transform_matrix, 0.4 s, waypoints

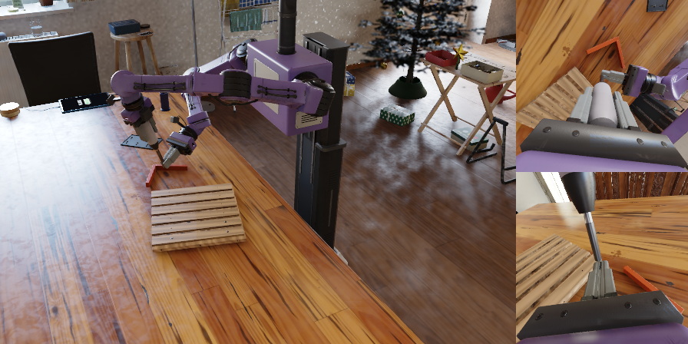R 520 -9 94, 78 45 -43, 49 -87 -1, 2. L 573 22 238, -29 -17 -94, -81 -48 34, 37. Base. Camera 883 1519 987, -37 -77 -52, -90 43 0
right matrix: 0.375 0.495 0.784 0.520 0.207 -0.869 0.449 -0.009 0.904 -0.006 -0.428 0.094; gripper: 0.002
left matrix: 0.506 -0.813 -0.289 0.573 -0.862 -0.476 -0.173 0.022 0.004 0.337 -0.942 0.238; gripper: 0.037
base: 0.000 0.000 0.000

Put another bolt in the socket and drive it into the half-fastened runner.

right matrix: 0.366 0.496 0.788 0.522 0.204 -0.869 0.452 -0.008 0.908 -0.005 -0.419 0.103; gripper: 0.000
left matrix: 0.508 -0.812 -0.289 0.572 -0.862 -0.477 -0.173 0.022 0.002 0.337 -0.942 0.237; gripper: 0.027
